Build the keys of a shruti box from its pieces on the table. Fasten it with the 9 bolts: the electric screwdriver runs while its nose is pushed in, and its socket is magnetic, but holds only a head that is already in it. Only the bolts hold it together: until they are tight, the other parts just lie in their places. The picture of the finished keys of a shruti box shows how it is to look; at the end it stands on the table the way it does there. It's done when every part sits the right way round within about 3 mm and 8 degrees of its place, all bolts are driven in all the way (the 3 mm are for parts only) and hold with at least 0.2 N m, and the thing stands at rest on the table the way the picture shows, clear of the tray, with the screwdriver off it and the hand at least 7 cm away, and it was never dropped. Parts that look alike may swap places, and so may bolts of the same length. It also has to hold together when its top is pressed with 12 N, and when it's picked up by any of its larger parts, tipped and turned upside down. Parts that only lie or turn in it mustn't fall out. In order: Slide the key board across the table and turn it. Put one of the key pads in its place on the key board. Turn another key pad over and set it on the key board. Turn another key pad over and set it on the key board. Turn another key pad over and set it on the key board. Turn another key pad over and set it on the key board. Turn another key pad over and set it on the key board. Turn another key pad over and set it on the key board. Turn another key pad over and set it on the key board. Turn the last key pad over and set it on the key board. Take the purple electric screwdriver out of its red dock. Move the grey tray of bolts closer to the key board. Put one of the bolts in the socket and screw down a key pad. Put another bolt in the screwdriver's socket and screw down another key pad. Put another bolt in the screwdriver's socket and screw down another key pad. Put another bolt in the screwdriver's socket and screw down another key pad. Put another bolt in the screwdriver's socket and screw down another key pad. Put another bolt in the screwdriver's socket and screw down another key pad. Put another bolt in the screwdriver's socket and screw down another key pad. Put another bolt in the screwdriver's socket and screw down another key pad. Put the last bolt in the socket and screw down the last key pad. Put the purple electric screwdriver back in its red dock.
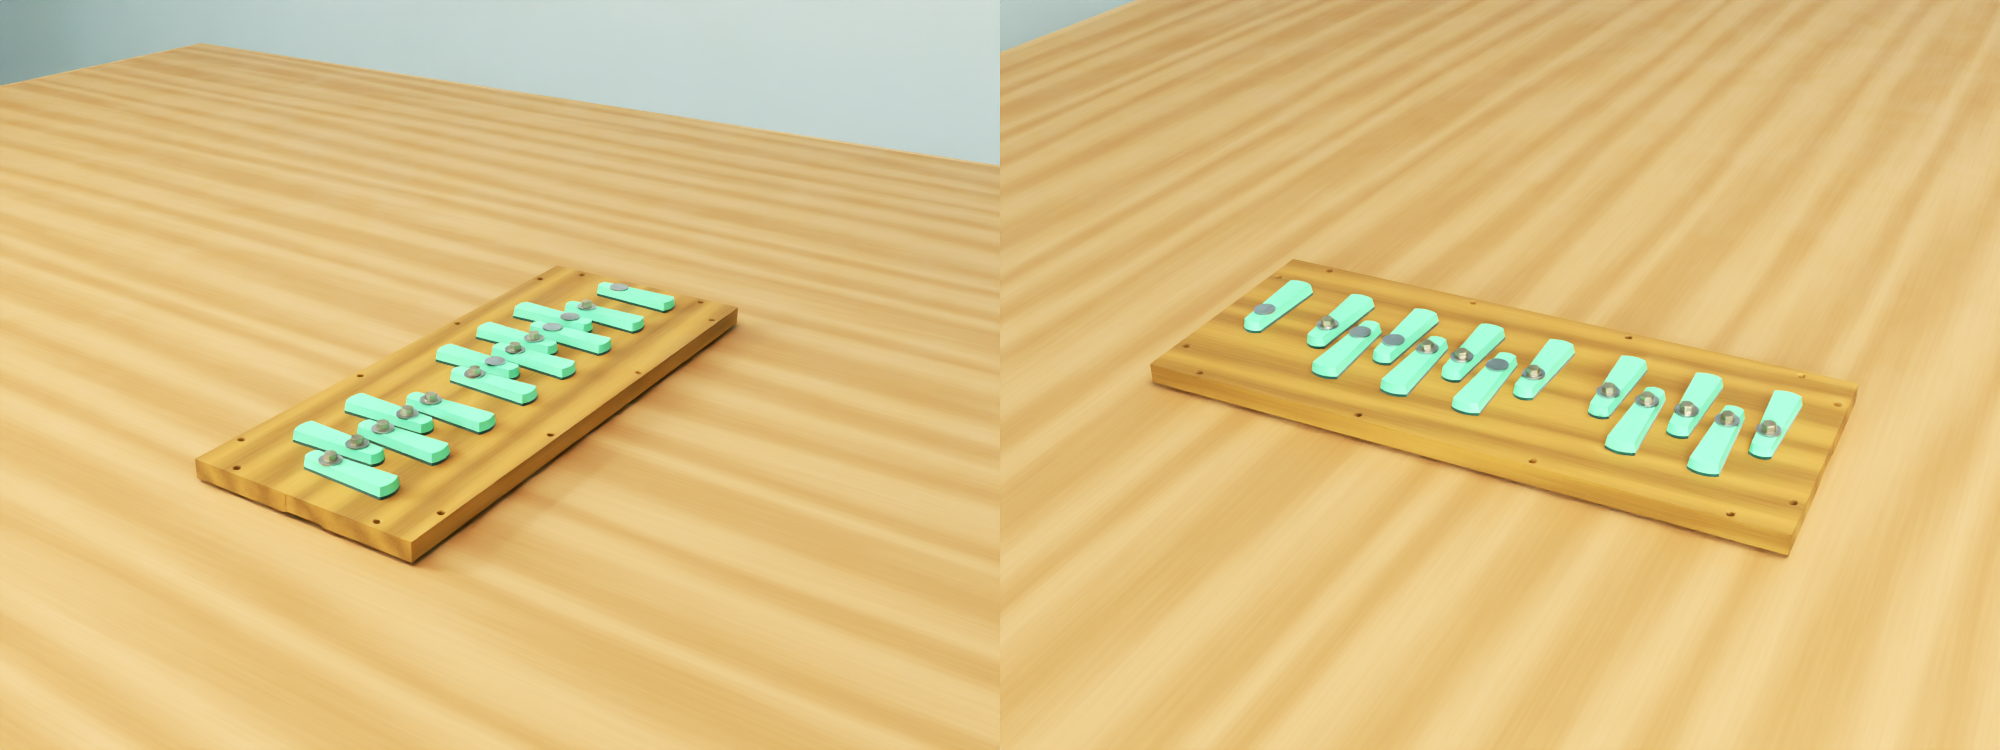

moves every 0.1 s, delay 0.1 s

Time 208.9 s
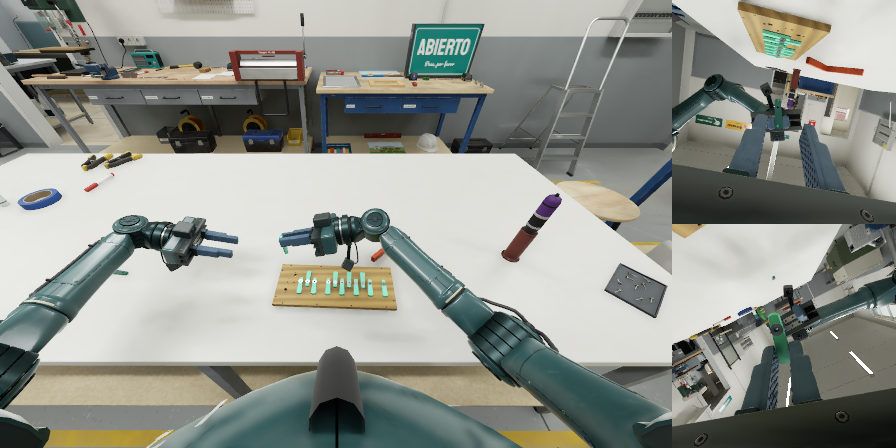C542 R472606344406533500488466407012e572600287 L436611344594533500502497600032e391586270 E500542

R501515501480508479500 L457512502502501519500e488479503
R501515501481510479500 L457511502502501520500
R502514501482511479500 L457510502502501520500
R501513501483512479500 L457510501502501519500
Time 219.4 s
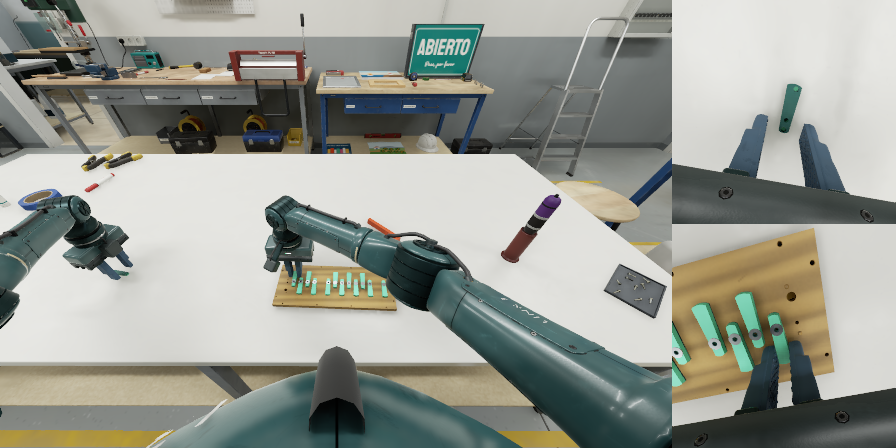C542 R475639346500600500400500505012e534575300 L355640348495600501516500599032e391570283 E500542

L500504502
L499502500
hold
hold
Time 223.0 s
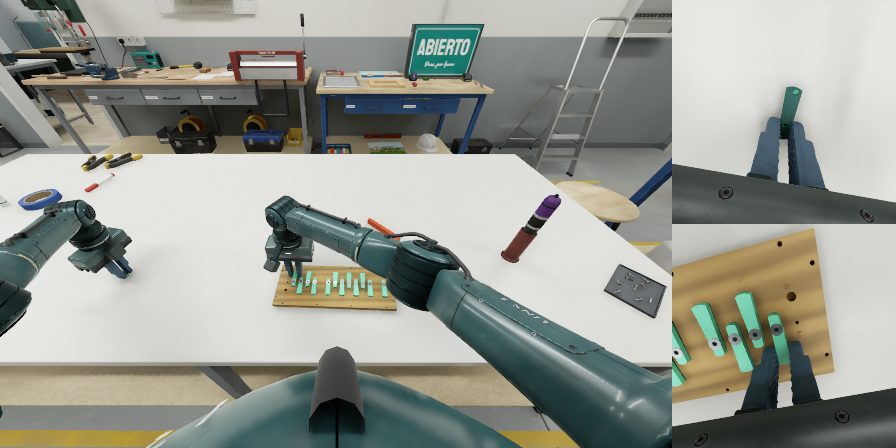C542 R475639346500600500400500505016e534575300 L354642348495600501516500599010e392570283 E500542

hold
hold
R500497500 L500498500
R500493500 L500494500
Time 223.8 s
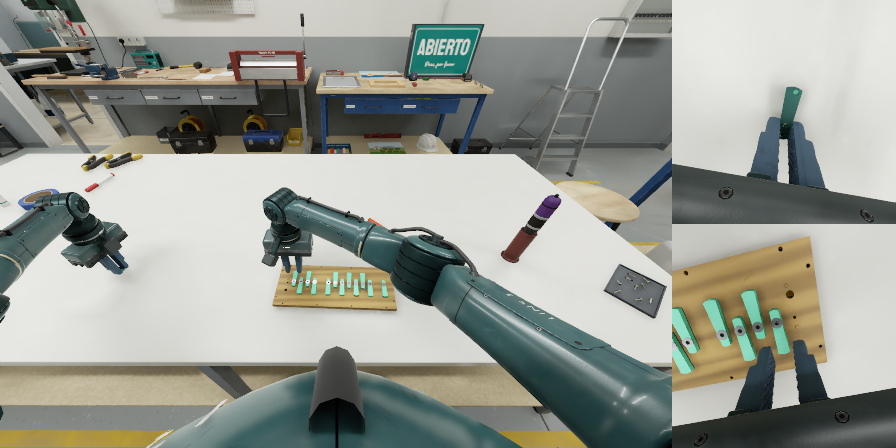C542 R475631345497600500400497500024e538574302 L356634348497600501512500599010e387568279 E500542

R499487489501480512500 L528486489499484487500
R498490486502475515500 L534490487498479484500
R498492484504472517500 L538491487496477483500
R499492485506471518500 L541492487495477482500
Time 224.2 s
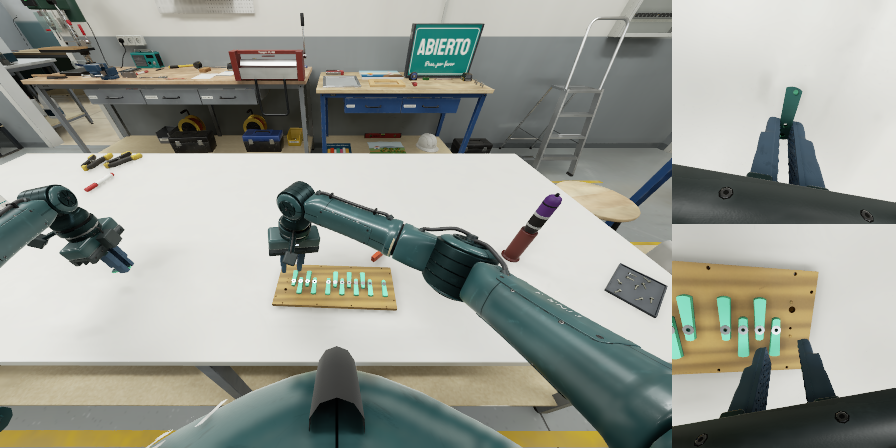C542 R475625338472596499413475458027e554578304 L373628342521598500478504597010e382567271 E500542

R498492484508472518500 L541492486494477482500
R498491483510473518500 L539492486492477482500e492500483
R499491483512474518500 L539491486490478481500
R499491484513475517500 L539491485489479482500
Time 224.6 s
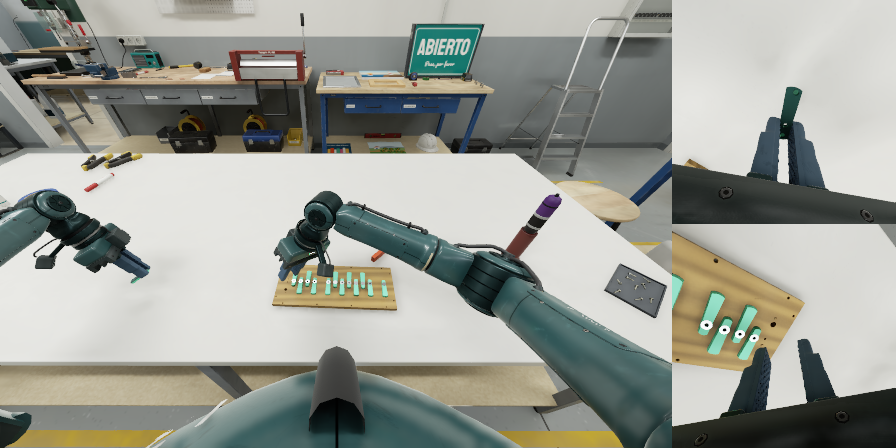C542 R474622332451587498441465427027e568584300 L388625336543590501453522586010e378568263 E500542

R498490484515476517500 L539491485488479482500
R498489483516477518500 L539490486487480482500
R500490484518478518500 L540489486485481482500
R501489484519479518500 L540489486484482482500
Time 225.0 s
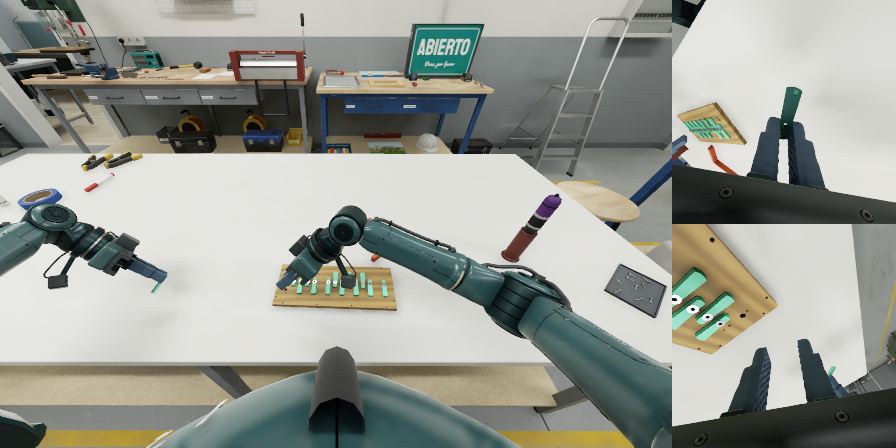C542 R474617324428569496485479403027e579590294 L408620329567574501439555557010e375568256 E500542

R500489484521480519500 L540489486483484482500
R499488484522482519500 L539489485482485482500e496497489
R500489484523484518500 L538489485481486482500
R501489484524486518500 L537489485480487482500
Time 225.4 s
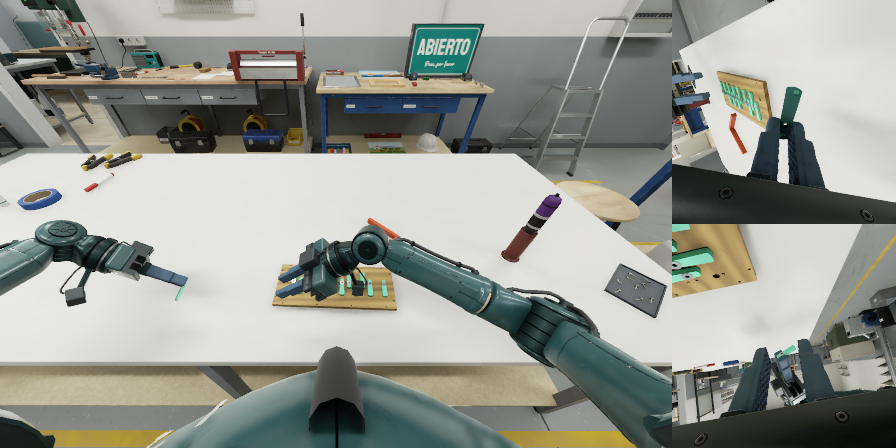C542 R474612317414550495511508401027e587596286 L423616323583556500446579529010e374567250 E500542

R501489484525487519500 L538489486479488483500
R501488484526488519500 L538489486478490483500
R502488485527491519500 L537490486478491483500
R501489485528493519500 L537489486478493482500
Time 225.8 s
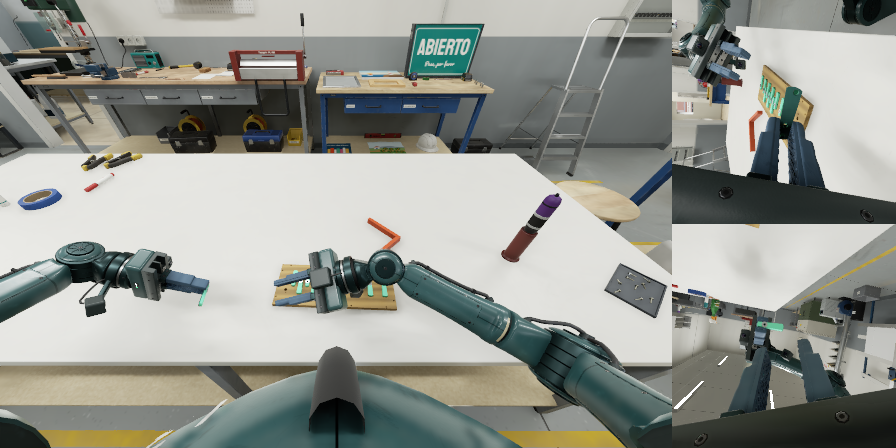C542 R474607310404526494518550415027e591603275 L440611317594533500467594492010e374569247 E500542

R501489484528494519500 L536487486478495483500
R500488484527496518500 L535487486477496483500
R497490486523498515500 L534490487479497485500e508521493
R490493490517499511500 L533492490484498488500e511528492
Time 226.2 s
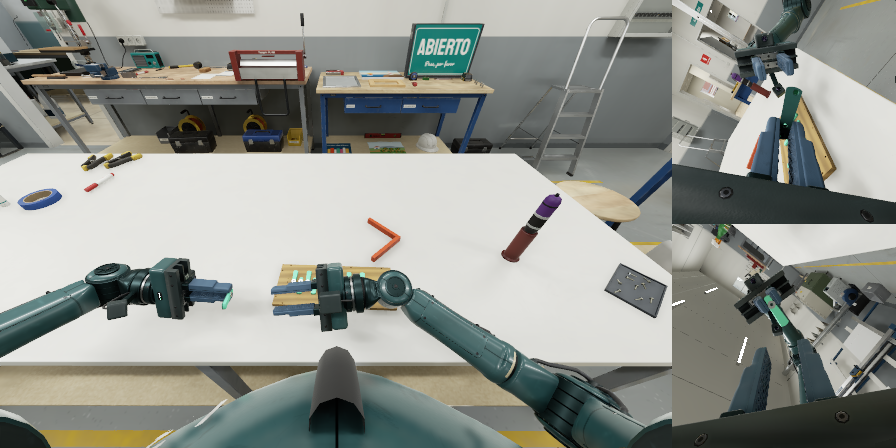C542 R474602304400502493505581442027e588612262 L456606311600508500493591459010e376576245 E500542

R486496494510500507500 L526494494490499493500e511524494
R487498497 L518497498496500497500
R491499499 L509499499499500499500
R496500500501500500500 L503500500
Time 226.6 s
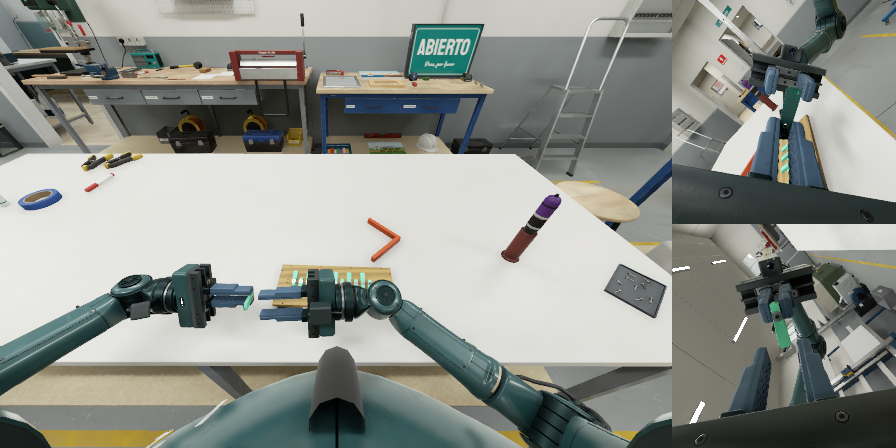C542 R469601302400496493500586450027e582615260 L464605309600501500499587451010e379583244 E500542

hold
hold
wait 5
R497500500
R493501500500500501500
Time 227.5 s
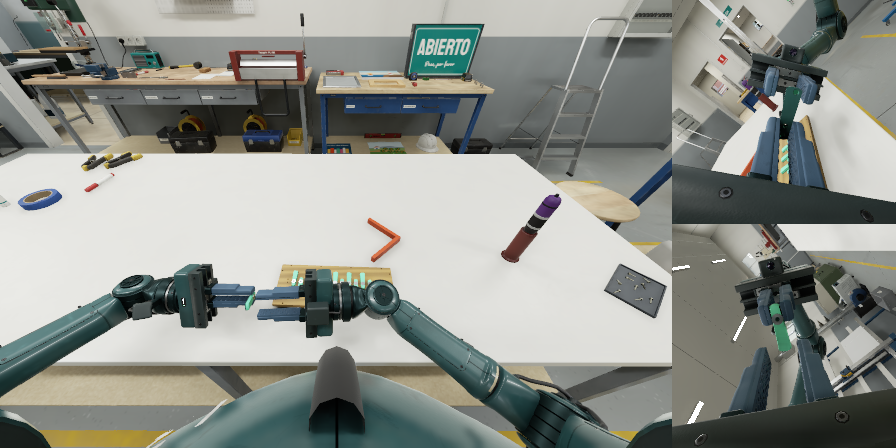C542 R469601302400496493500587450027e582615260 L464605309600501500499587451010e379583244 E500542

R490501500501500501500
R489501500
R492500500
hold
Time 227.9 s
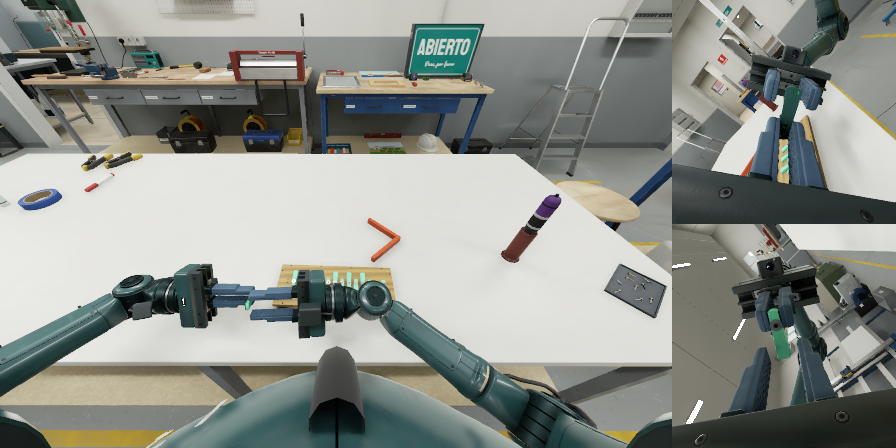C542 R464601302400495493499587451027e578615261 L464605309600501500499587451010e379583244 E500542

hold
R500500500500500500473
hold
hold
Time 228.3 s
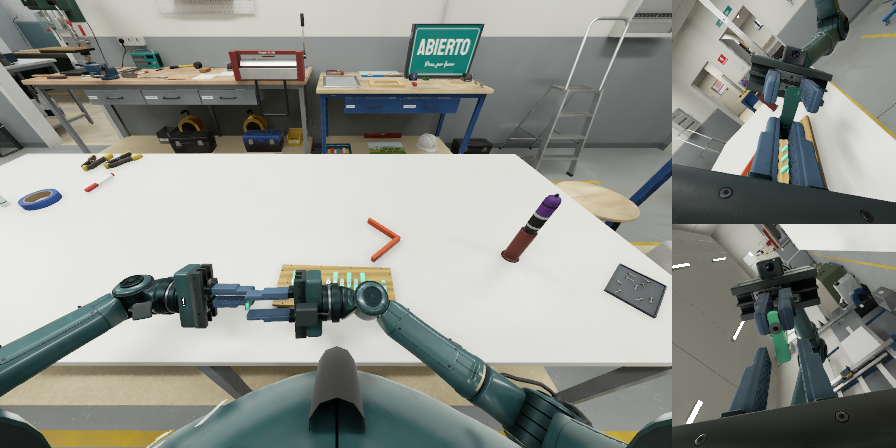C542 R464601302400495493499587451019e578616261 L464605309600501500499587451010e379583244 E500542

hold
hold
hold
hold
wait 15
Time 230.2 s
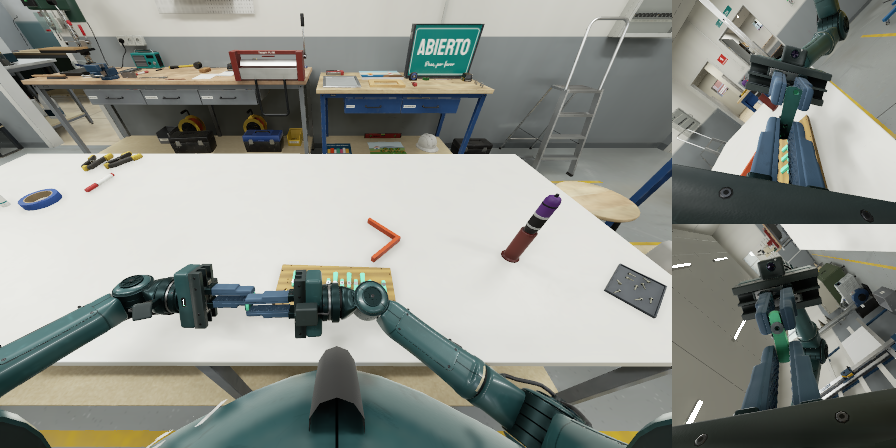C542 R464601302400495494499587451012e578616261 L464605309600501500499587451010e379583244 E500542

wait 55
L500500500500500500515
L500500500500500500514
hold
hold
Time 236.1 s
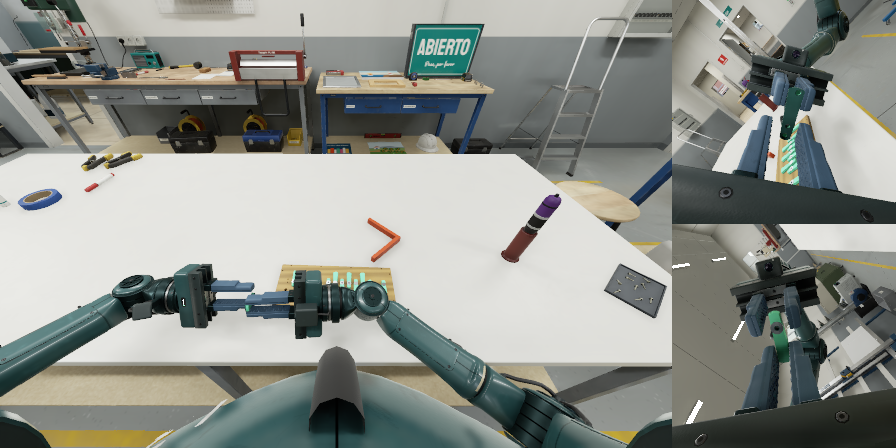C542 R464601302400495493499587451012e578616261 L464605309600501500499587451024e379583244 E500542

R501499501e502499503
R505499501 L496500500e501503497
R510500501 L491500500
R515503502501500497500 L485502500500500502500e499499494
